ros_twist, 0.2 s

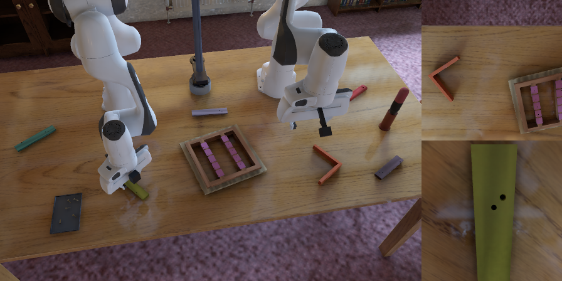R 502 -330 46, 0 1 -100, -63 78 1, 50. L 599 245 355, 0 0 -100, 0 -100 0, 80. Camera 1261 -161 1137, -63 11 -77, 16 99 0

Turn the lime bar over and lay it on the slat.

right_twist: {linear: {x: -0.002, y: 0.006, z: -0.057}, angular: {x: 0.00, y: 0.00, z: 0.00}}
right_gripper: {position: 0.050}
left_twist: {linear: {x: 0.000, y: 0.000, z: 0.000}, angular: {x: 0.00, y: 0.00, z: 0.00}}
left_gripper: {position: 0.080}
